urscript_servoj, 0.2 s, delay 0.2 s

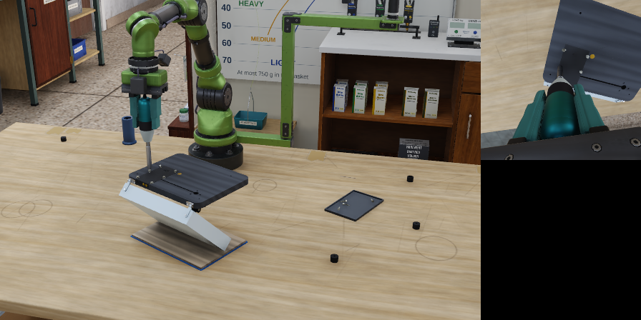R joints 6 22 5 69 -34 103 -34, 468 -20 298, 6 0 -100, -1 100 0, 36. Camera 1824 575 840, -88 -24 -40, -26 97 -1
servoj([0.1053, 0.3905, 0.0916, 1.1963, -0.5963, 1.7995, -0.5961])
rq_move(157)

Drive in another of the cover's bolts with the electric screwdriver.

servoj([0.1064, 0.3895, 0.0922, 1.2119, -0.5873, 1.7796, -0.5871])
rq_move(184)
